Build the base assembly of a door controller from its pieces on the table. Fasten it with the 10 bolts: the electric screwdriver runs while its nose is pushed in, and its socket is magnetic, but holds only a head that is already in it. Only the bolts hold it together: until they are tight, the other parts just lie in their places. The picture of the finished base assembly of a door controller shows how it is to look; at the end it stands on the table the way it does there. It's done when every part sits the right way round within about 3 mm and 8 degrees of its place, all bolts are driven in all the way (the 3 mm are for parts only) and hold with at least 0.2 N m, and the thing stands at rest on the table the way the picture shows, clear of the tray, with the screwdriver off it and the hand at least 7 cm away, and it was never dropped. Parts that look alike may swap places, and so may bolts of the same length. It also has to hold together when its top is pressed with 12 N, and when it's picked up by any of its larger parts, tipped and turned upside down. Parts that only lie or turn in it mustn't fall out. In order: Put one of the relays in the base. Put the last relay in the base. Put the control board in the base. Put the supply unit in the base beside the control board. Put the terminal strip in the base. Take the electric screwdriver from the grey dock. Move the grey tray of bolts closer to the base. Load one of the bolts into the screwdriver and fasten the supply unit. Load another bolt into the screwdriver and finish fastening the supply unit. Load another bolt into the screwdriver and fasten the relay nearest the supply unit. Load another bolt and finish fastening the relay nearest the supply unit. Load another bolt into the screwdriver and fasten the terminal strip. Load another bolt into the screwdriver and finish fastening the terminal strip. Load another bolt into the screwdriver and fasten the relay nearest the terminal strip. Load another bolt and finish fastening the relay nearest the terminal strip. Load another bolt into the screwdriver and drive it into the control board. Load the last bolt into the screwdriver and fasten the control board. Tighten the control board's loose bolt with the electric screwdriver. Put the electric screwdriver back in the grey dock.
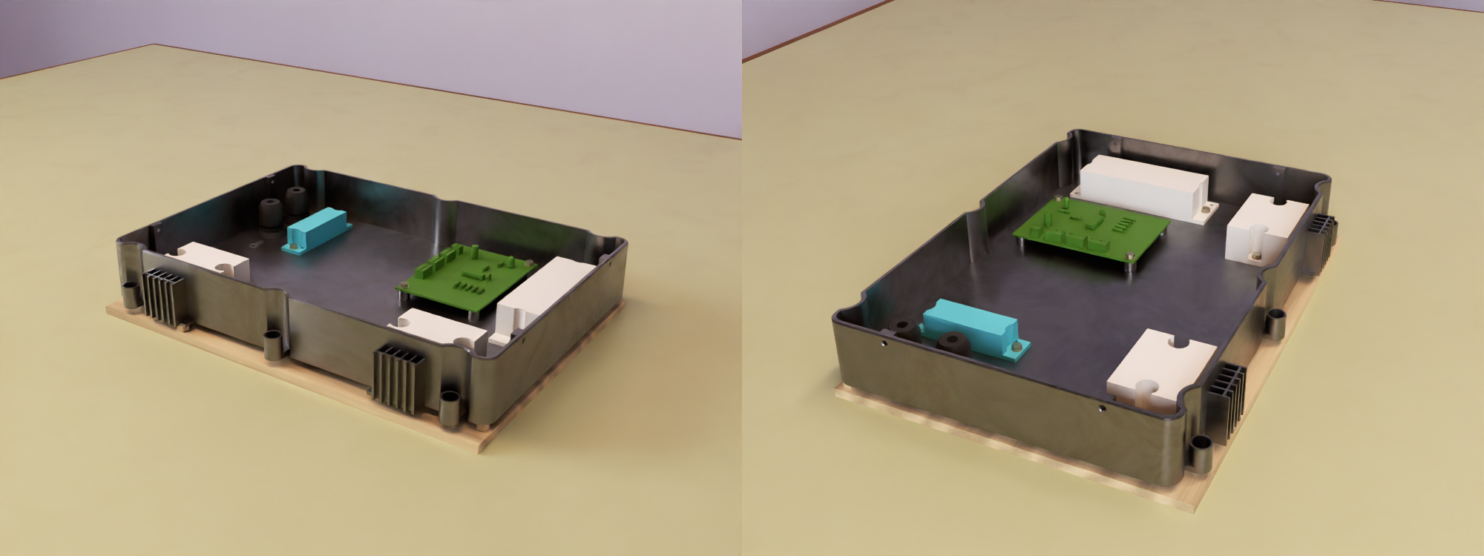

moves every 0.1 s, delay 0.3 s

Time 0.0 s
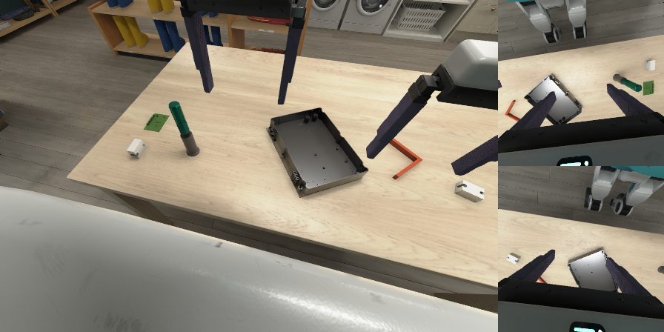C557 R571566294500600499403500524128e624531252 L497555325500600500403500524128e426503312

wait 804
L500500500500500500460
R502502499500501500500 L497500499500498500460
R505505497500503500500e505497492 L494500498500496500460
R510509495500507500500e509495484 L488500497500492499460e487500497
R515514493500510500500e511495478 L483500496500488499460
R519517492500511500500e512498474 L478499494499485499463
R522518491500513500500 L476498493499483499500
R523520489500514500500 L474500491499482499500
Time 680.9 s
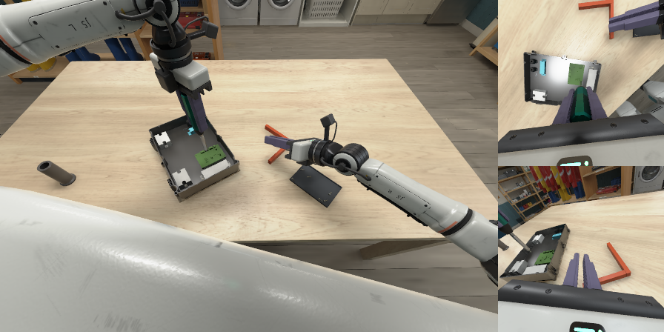C557 R517619353438548562578546543011e605577253 L462593338502600501575499434029e394533304

R509506493485510502500 L472509485
R509505494485510502500 L483507490
R509505494485510502500 L492505495
R509504494485511502500 L497503498
R509505493486511501500
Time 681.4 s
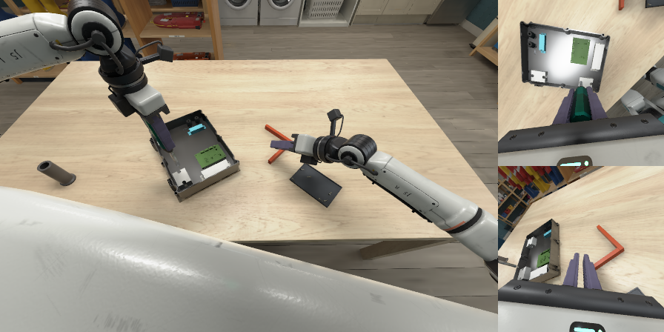C557 R523623349445563555580558513011e606577253 L444598328502600500575499434029e379534289

R509505493486511501500
R509505493486511501500
R509504493486512501500
R510504493487512501500
R510504493487513500500
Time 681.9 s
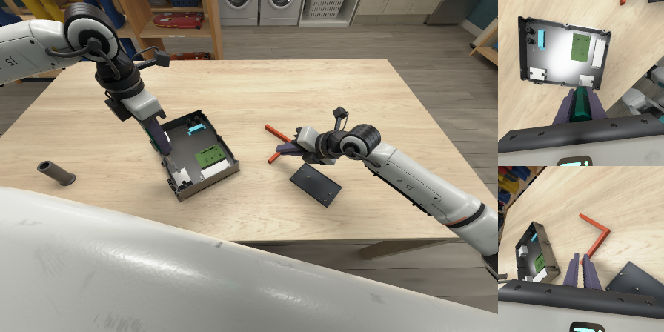C557 R528625346454575547577560480011e605576254 L443599328501600500575499434029e378534288

R510505493487513499500e498495507
R509505493488513499500
R509504493488513500500
R509504492488514499500
R509504492488514498500
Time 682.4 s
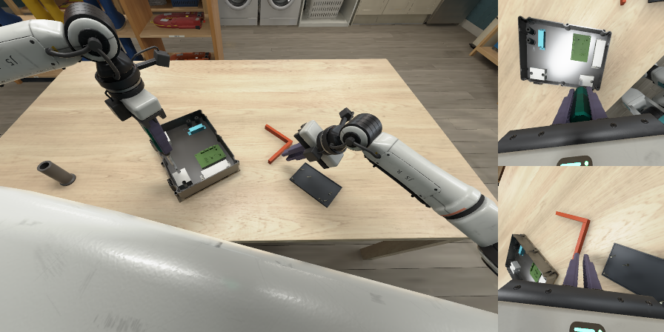C557 R533628342464586537568551448011e604575257 L443599328501600500575499434029e379534288

R510504493489514498500
R510503493489514498500
R509504492489515498500 L500499500
R509504492490515497500
R510504492491515496500
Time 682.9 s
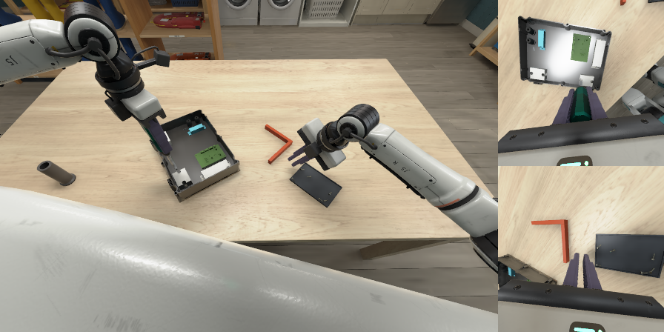C557 R539630337475593526551535422011e601574261 L443599328501600500575499434029e378534288

R510503493491515496500
R510503493491516496500
R510504493492516495500
R510504493493515495500
R510503493493515495500
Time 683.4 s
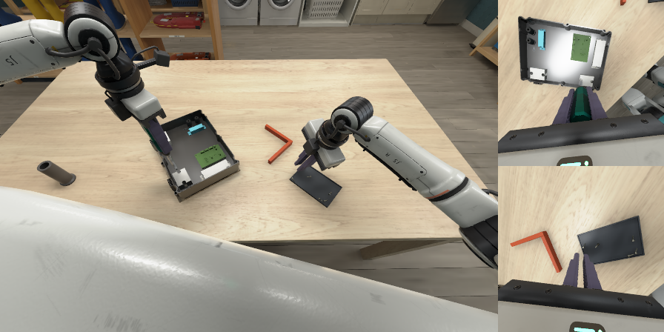C557 R544632333487598514526517405011e598573264 L443599328501600500575499434029e378534288

R509503493493514495500
R507502494493512495500
R506501496495509497500
R503501497497506498500
R502501498499503499500
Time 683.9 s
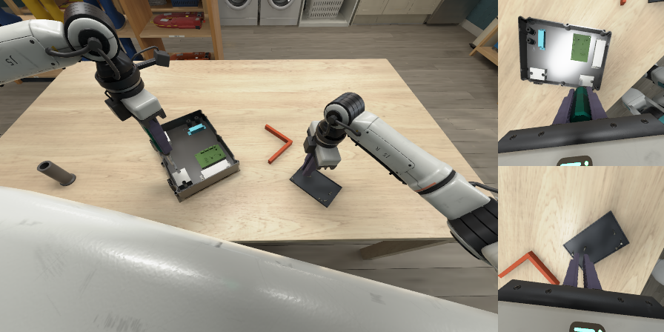C557 R549634329499600502500502400011e594573267 L443599328501600500575499434029e378534288

hold
hold
hold
hold
hold
hold
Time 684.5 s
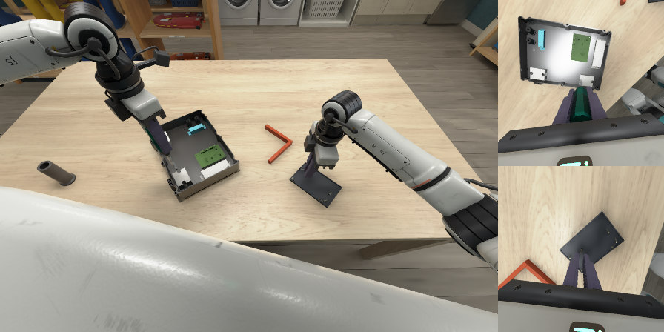C557 R550634328500600500495500400011e593572268 L443599328501600500575499434029e378534288

hold
hold
hold
hold
hold
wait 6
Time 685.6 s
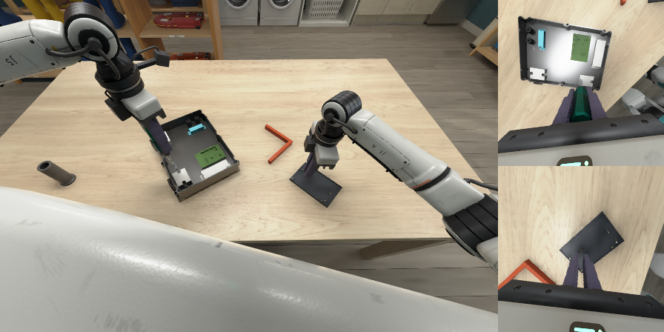C557 R550634328500600500495500400011e593572268 L443599328501600500575499434029e378534288

hold
hold
hold
hold
hold
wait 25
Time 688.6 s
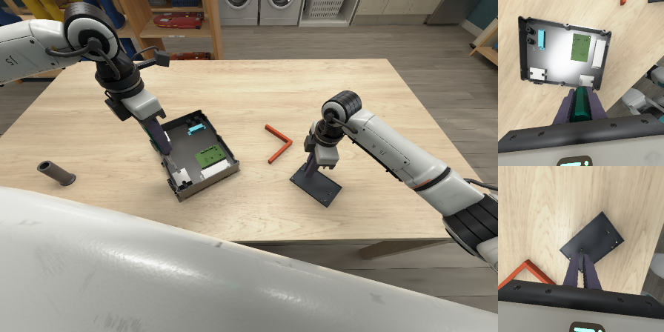C557 R550634328500600500495500400011e593572268 L443599328501600500575499434029e378534288

hold
hold
hold
hold
hold
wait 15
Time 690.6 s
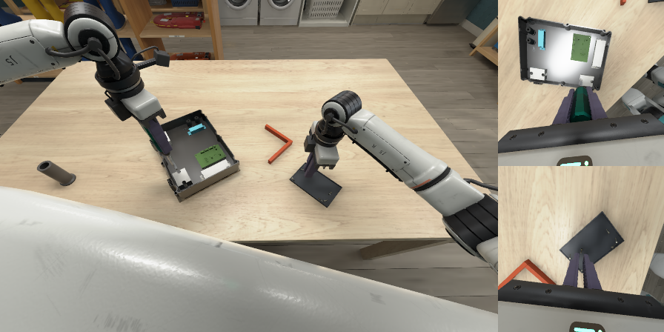C557 R550634328500600500495500400011e593572268 L443599328501600500575499434029e378534288

hold
hold
hold
hold
hold
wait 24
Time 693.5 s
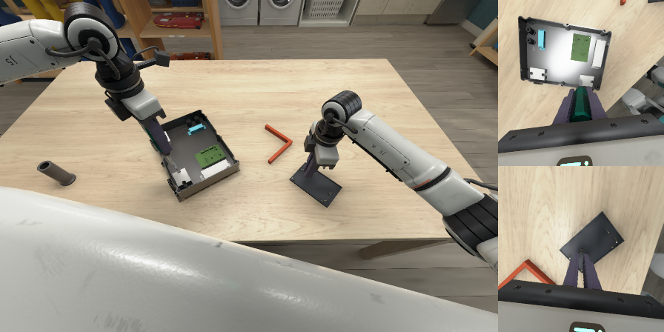C557 R550634328500600500495500400011e593572268 L443599328501600500575499434029e378534288

hold
hold
hold
hold
hold
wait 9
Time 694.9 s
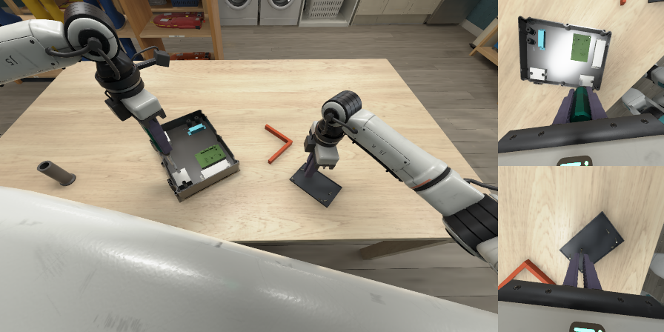C557 R550634328500600500495500400011e593572268 L443599328501600500575499434029e378534288

hold
hold
hold
hold
hold
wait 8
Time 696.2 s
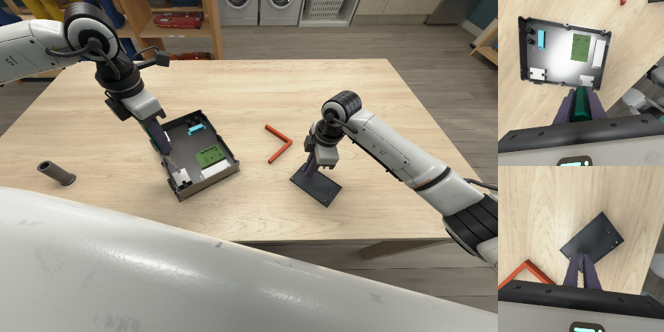C557 R550634328500600500495500400011e593572268 L443599328501600500575499434029e378534288

hold
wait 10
R500501500500501500500 L500501500
R500503500500502500500 L500505501
R500507500500503500500 L500509501
R500510501500504500500 L501512500e500500501
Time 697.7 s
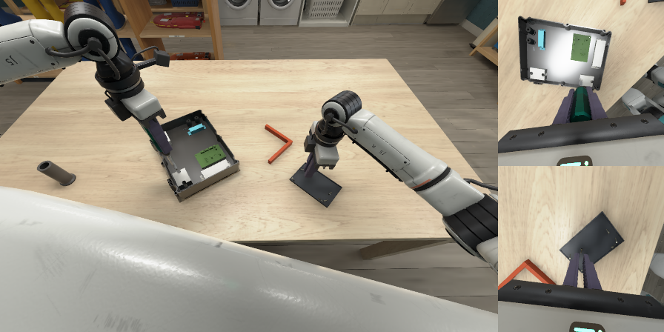C557 R550634329500600500494500400011e593573268 L443599328502600500575499434029e378534288

R500511501500503500500 L501511500
R501509501500502500500 L500507500
R501506500 L499504501
R500505499500500500496 L498503502
L499501501
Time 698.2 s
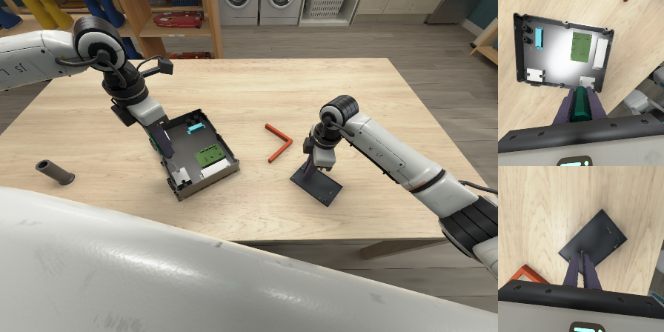C557 R550638329500600500489500401011e592574267 L444604328501600500575499434029e379534289

L501500498
R500500500500500500497
L502500500
L501500502
L499500501
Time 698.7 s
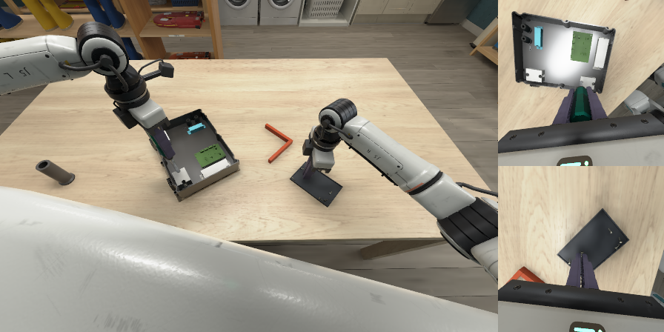C557 R550639329500600500489500401002e592574267 L443605328501600500575499434029e379534289

L498500499
L500500498
L501500499
L501500501
L500501501
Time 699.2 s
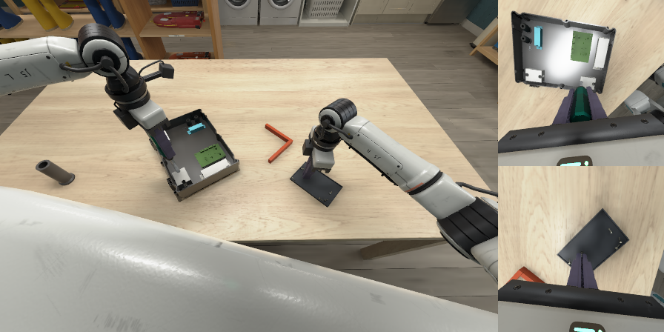C557 R550639329500600500489500401002e592574267 L443605328502600500575499434029e379534288

L499501500
hold
hold
L500500500
hold
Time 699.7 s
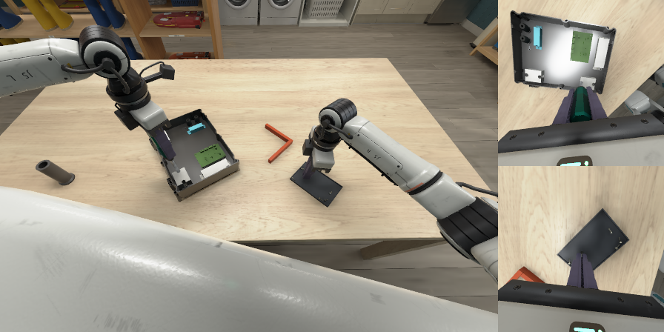C557 R550639329500600500489500401002e592574267 L443606328502600500575498434029e378535288

L500500500
hold
hold
hold
hold
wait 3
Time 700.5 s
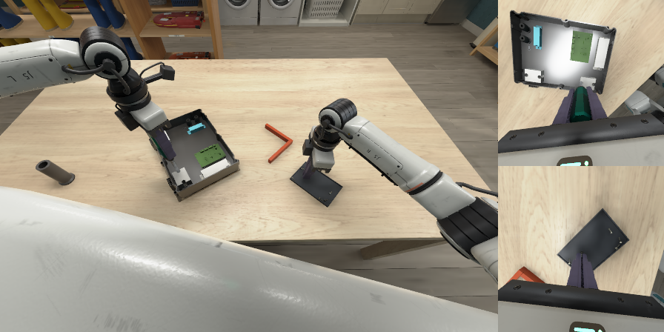C557 R550639329500600500489500401002e592574267 L443606328502600500575498434029e379535288

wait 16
R500498500 L500501500
R500494500 L500504500
R499489501501498500500 L500506499
R498486503502496501500 L500506499
R496487504503493502500 L500506500
R494490506505489504500 L500506500
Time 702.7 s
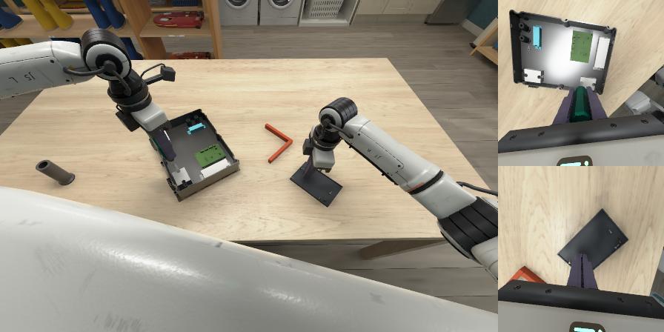C557 R550637329500600500489500401002e592574267 L443608328502600500575498434029e379535289

R491493507506487505500 L500505500
R489496507507485505500 L500505500
R489497508508484505500
R489497508508484505500 L500504499
R489497509508484504500
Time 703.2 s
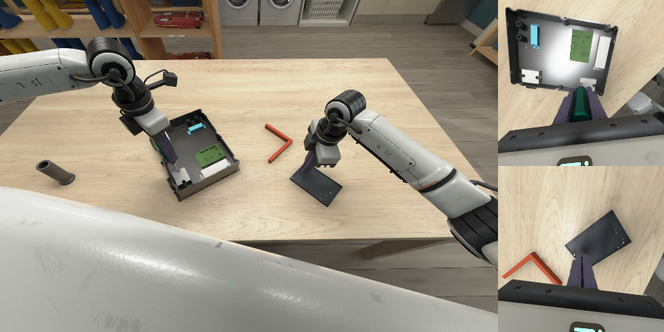C557 R547632332493599508508509401002e595573266 L443610328501600500575499434029e379536289

R489497508509485504500
R490497508509485504500
R490497508510485503500
R490497508510485502500
R490497508510485502500 L500504500
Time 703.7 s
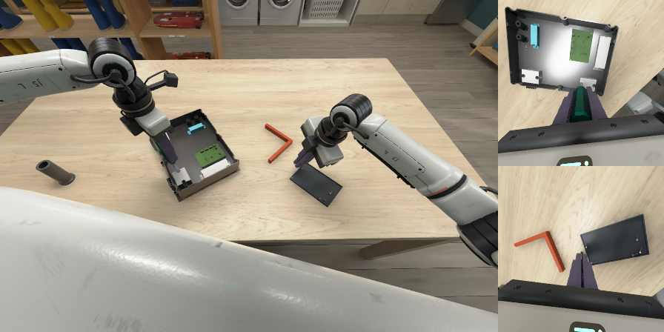C557 R541630336481596520535526410002e599573263 L444610328501600500575499434029e379536289

R489496508510485503500
R490497508511486502500e504498494
R490497508511486501500
R490497508512486501500 L500504500
R490497508512487501500
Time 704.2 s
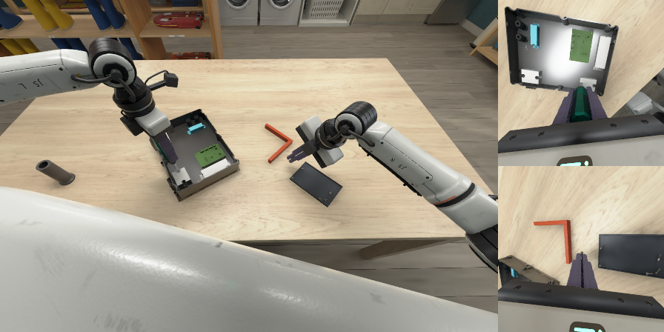C557 R535628341470590531557543431002e601574260 L444610328501600500575499434029e379536289

R490495509513487501500
R489495508513487500500
R489496508513487500500
R490496508513488499500 L499504500
R491496508513488499500
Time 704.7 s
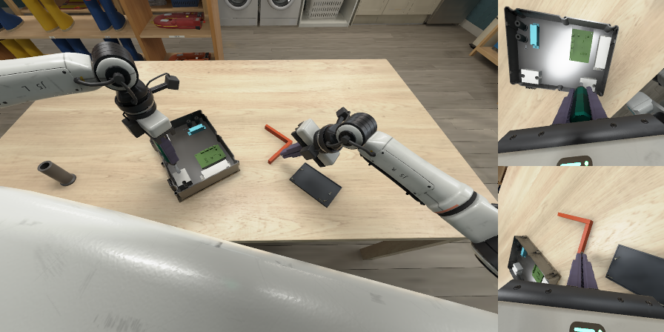C557 R529627346459581542571557460002e602576258 L444612328501600500575499434029e379536289

R490495508514488499500
R490495508514489499500 L500504500
R490495507514490498500
R490495507515490498500
R489496507515490498500 L499504500
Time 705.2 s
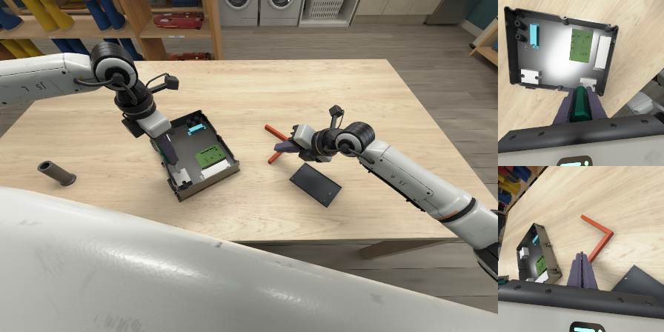C557 R524625350450570551578562493002e603577256 L443612328501600500575499434029e379536289

R490496508515490498500
R490495508515491497500
R490495508516491497500 L500504500
R490495508516492497500
R491495508516492497500
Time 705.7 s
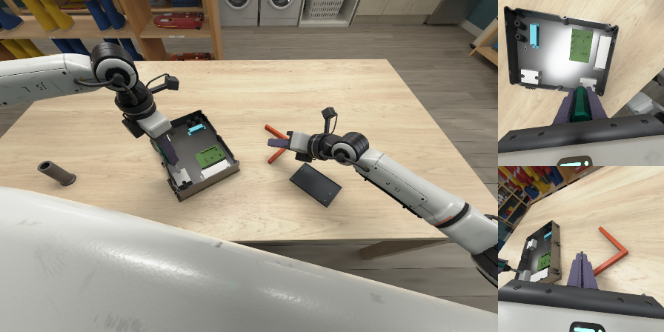C557 R518622354442557558579555525002e602578255 L443612328502600500575499434029e379536289

R491495507516492496500
R492495507516493496500e501494507
R490495507517494496500 L500504500
R490495507517495496500
R489494507517495496500
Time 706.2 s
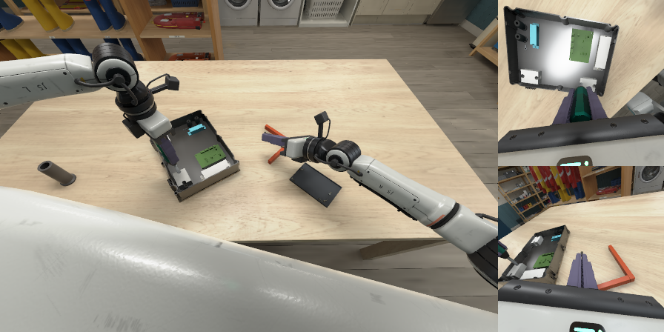C557 R513619358436542564576538552002e602577257 L443612328501600500575499434029e379537289

R491495508516495496500
R492495507515495496500
R493496505513496496500 L499504500
R494498503510497497500
R497499503507498498500
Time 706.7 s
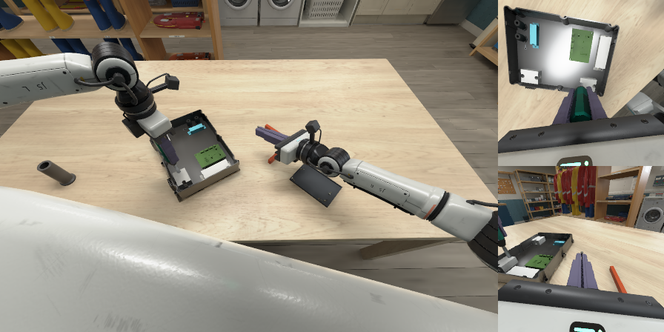C557 R507615362432525568572512568002e600570265 L444612328501600500576499435029e379536289

hold
R499501501
R499501500500500500500
hold
hold
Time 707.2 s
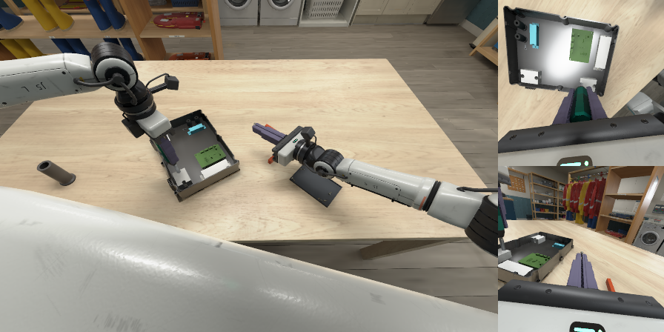C557 R505614363430519568570500572002e598569267 L443612328501600500575499434029e379536289

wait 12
L500502500
L500499500
L500493500
L499486499
L498473498
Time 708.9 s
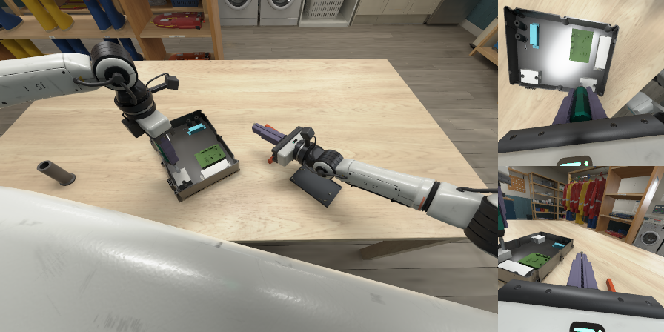C557 R505614363430519568570500572002e598569266 L443611328501600500575499434029e379536289

L496468496
L494474494
L495482494
L497491496
hold
